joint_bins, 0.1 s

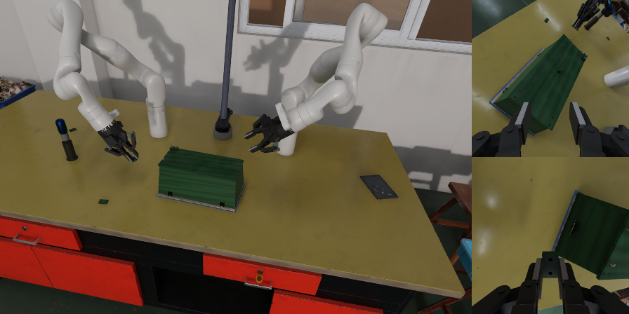R joints -44 45 -55 101 9 55 11, 466 -264 151, -11 47 -87, -30 82 48, 17. L joints -50 34 -52 104 -29 60 67, 462 198 279, 0 -78 -63, -75 -41 51, 44. Camera 1310 263 809, -81 -11 -58, -17 98 5

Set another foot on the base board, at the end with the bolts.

127 129 128 128 111 128 113 0 131 143 126 131 113 123 125 132
